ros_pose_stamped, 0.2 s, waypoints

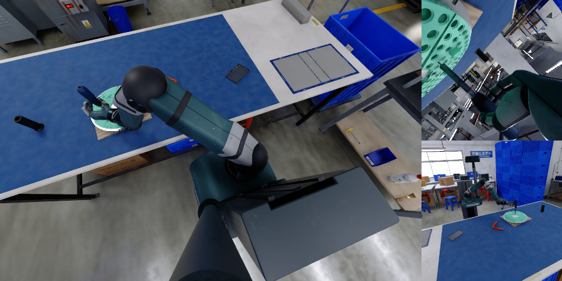R 558 535 157, 97 22 2, -22 98 0, 24, tips 16 28 124, 20 67 125, 4 67 125. Base. Camera -7 155 707, 34 -12 -93, -33 -95 0
pose: {position: {x: 0.5578, y: 0.5353, z: 0.1573}, orientation: {x: -0.077, y: 0.696, z: 0.080, w: 0.709}}
gripper: {position: 0.0240}
thumb: {thumb_x: 0.0158, thumb_y: 0.0281, thumb_z: 0.1237}
index: {index_x: 0.0204, index_y: 0.0671, index_z: 0.1251}
middle: {middle_x: 0.0041, middle_y: 0.0672, middle_z: 0.1249}
base: {forward: 0.0000, left: 0.0000, turn_left: 0.000}

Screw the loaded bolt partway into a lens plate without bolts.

pose: {position: {x: 0.5576, y: 0.5351, z: 0.1581}, orientation: {x: -0.077, y: 0.696, z: 0.080, w: 0.709}}
gripper: {position: 0.0091}
thumb: {thumb_x: 0.0155, thumb_y: 0.0511, thumb_z: 0.1158}
index: {index_x: 0.0201, index_y: 0.0516, index_z: 0.1205}
middle: {middle_x: 0.0044, middle_y: 0.0588, middle_z: 0.1220}
